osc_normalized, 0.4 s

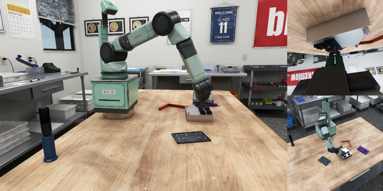R 494 -2 83, 10 79 -60, -99 12 0, 8. Camera 391 -1065 372, -21 95 -22, 98 21 -2

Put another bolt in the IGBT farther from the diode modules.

[0.004, -0.005, -0.058, 0.000, 0.000, 0.000, 0.99]
